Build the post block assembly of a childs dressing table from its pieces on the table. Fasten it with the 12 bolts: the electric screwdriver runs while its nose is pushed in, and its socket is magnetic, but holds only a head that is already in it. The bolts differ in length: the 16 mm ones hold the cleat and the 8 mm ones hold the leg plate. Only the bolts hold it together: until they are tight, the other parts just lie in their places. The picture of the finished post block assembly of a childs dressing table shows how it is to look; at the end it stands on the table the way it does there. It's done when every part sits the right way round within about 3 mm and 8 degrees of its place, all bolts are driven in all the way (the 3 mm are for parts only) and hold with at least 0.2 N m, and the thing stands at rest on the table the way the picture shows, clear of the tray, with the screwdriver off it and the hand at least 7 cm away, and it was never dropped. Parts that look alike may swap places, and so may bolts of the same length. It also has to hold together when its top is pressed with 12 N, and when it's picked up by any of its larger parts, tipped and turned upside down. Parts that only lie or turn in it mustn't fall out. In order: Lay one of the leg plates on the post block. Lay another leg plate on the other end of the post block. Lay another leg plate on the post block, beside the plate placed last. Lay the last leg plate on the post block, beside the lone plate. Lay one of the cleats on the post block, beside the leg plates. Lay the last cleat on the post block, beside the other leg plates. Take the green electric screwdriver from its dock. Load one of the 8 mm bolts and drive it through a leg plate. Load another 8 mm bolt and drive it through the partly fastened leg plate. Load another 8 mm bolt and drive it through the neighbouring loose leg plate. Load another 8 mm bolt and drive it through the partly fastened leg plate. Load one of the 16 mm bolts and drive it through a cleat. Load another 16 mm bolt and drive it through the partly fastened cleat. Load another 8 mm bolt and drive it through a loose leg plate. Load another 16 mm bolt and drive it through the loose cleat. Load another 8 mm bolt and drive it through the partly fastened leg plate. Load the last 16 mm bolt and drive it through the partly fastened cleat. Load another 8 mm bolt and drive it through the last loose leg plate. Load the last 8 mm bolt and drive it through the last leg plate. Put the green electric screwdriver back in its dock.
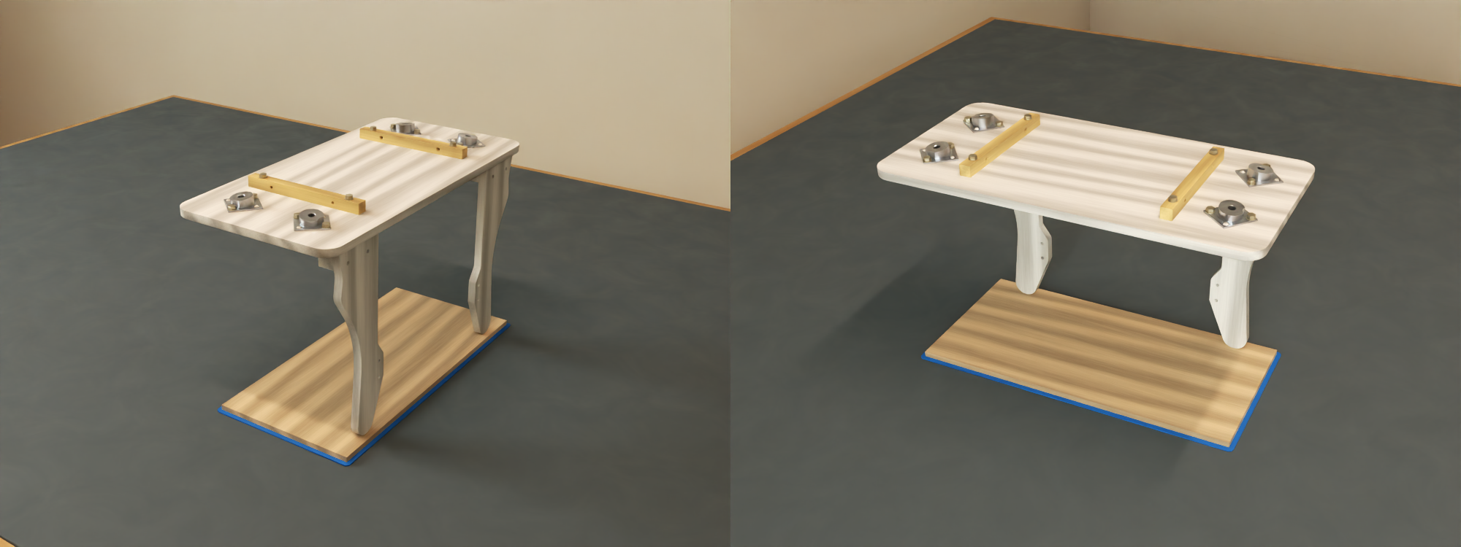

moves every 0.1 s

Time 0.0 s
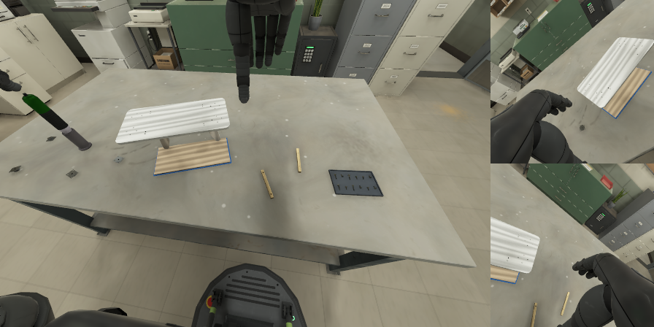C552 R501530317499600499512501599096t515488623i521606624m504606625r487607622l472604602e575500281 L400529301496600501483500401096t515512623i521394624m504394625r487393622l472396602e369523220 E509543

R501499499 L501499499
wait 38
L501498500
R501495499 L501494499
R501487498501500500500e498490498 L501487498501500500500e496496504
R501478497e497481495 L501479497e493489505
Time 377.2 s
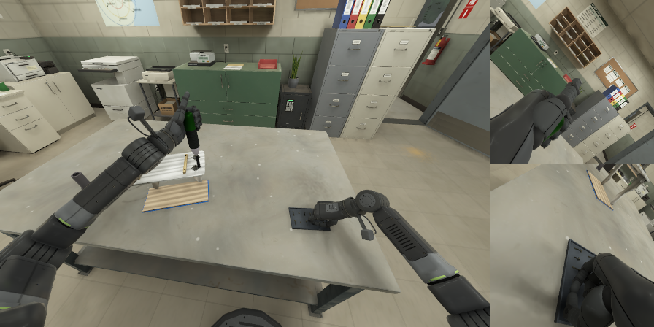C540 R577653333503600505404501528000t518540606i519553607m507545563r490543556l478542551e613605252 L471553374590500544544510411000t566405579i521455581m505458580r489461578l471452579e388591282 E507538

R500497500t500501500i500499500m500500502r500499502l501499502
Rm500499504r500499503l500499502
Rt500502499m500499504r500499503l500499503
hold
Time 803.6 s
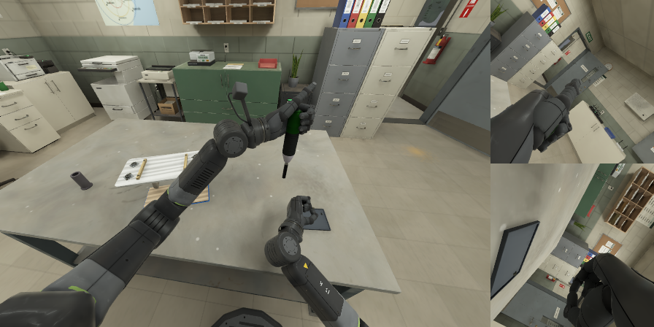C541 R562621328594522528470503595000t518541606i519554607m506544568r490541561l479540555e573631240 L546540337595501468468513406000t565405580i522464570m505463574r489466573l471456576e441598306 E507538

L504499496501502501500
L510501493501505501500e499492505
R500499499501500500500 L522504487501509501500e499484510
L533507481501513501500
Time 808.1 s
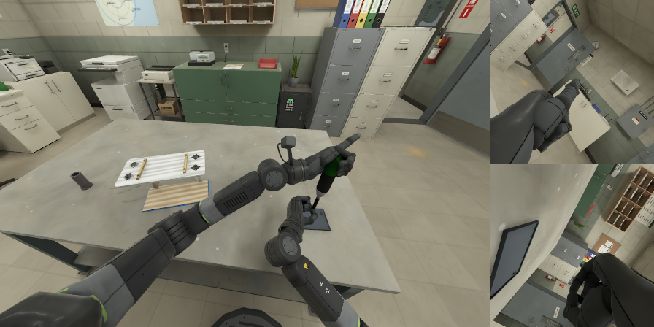C541 R562621328593521528470503595000t518541606i519554607m506544568r490541561l479540555e573631241 L572566321586502449449513415000t565405580i522464570m505463574r489466573l471456576e452603302 E507538

L498499498500509501500
L497498497501510501500
L498498497501507500500e503498502
L499497497501502500500
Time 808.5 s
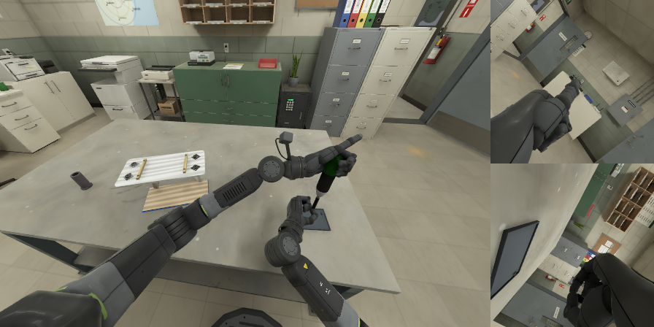C541 R562621328593521528470503595000t518541606i519554608m506544568r490541561l479540555e573631240 L571566320580502440440513421000t565405580i522464570m505463574r489466573l471456576e453601303 E507538

L500499499500497501500
L500498500501494500500
L500498501501494500500e494495503
hold
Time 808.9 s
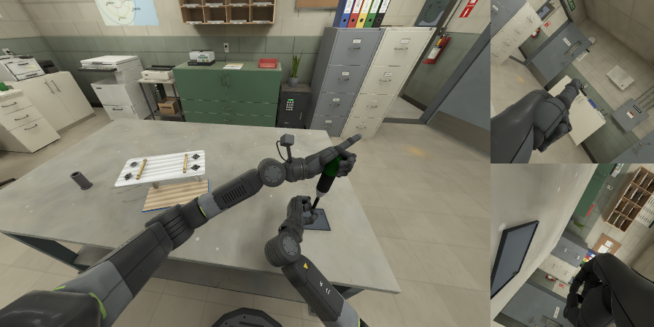C541 R562621328593521528470503595000t518541606i519554608m506544568r490541561l479540555e573631240 L572566321584502445445513417000t565405580i522464570m505463574r489466573l471456576e451600304 E507538

hold
hold
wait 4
L500499500500499500500
L501499501500496500500
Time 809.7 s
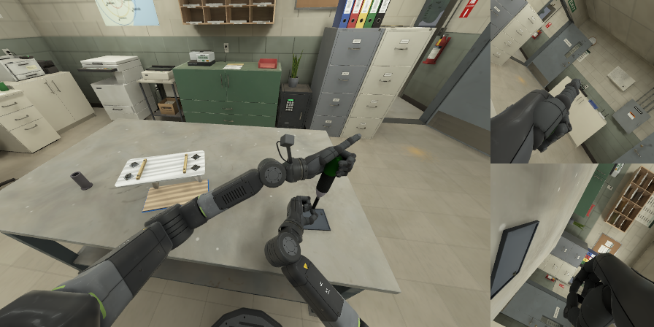C541 R562621328593521528470503595000t518541606i519554608m506544568r490541561l479540555e573631240 L572566321584502446446513417000t565405580i522464570m505463574r489466573l471456576e451600304 E507538

L501499500501495500500e498498502
L500498499501496500500
L498498497501502501500
L497498496500508501500e499495503
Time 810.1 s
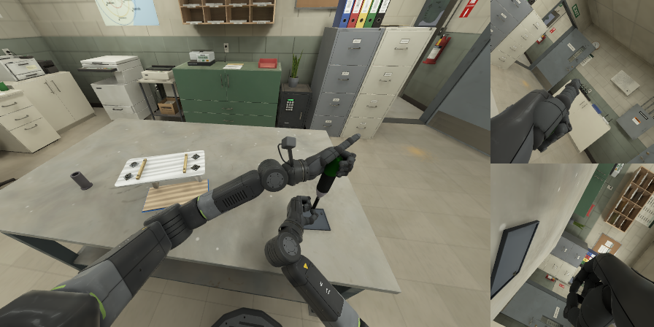C541 R562621328593521528470503595000t518540606i519554608m506544568r490541561l479540555e573631240 L572566321586502449449513415000t565405580i522464570m505463574r489466573l471456576e450599305 E507538

L496498497500510500500e502497501
L497498497500509500500
L499498499501503500500
L501498500501496500500
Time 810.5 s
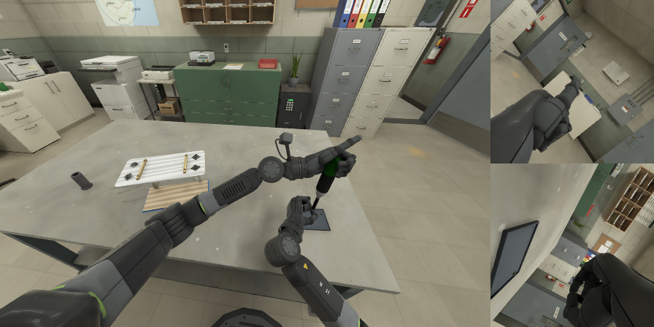C541 R562621328593521528470503595000t518540606i519554608m506544569r490541561l479540555e573631240 L571566321580502440440513421000t565405580i522464569m505463574r489466573l471456576e451599305 E507538

L500497500500493500500e490490508
L499495499
L499495499
hold
